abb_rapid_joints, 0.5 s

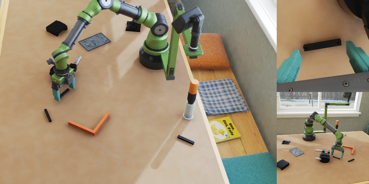R joints -1 55 42 78 -59 72 -109, 465 227 25, 0 0 -100, -66 -75 0, 90. Camera 364 1585 1354, -13 -70 -70, -99 14 4
MoveAbsJ [-1.4,55.5,41.6,77.8,-58.8,71.8,-109.0], vmax, fine, tool0;
g_MoveTo 90.4;

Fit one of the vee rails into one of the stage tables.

MoveAbsJ [-1.7,56.7,41.1,77.9,-59.1,70.4,-108.1], vmax, fine, tool0;
